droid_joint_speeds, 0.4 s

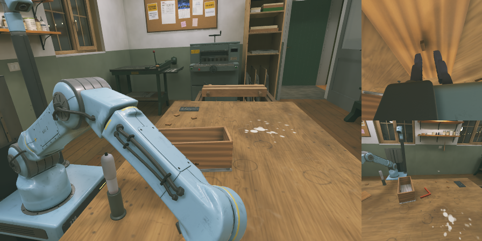R joints 20 52 -6 69 -14 69 -9, 651 -245 46, -1 0 -100, -58 -81 0, 22. Torso joints 405. Base. Camera 664 -480 479, -20 91 -35, 98 19 -5

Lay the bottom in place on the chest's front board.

[0.01, 0.12, 0.01, -0.07, 0.02, -0.05, 0.01, 0.69, 0.000, 0.000, 0.000, 0.000]
